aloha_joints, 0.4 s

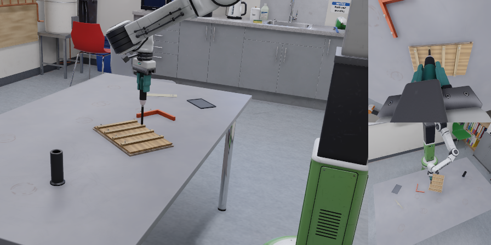R joints -15 60 91 86 -60 -87 45, 717 -276 193, 0 0 -100, -89 45 0, 31. Torso joints 599. Base. Camera -11 1332 682, 30 -89 -34, -94 -34 7
[-0.256, 1.046, 1.592, 1.501, -1.046, -1.523, 0.778, 0.33, 0.599, 0.000, 0.000, 0.000]

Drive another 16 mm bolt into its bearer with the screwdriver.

[-0.259, 1.041, 1.597, 1.500, -1.040, -1.516, 0.779, 0.00, 0.598, 0.000, 0.000, 0.000]
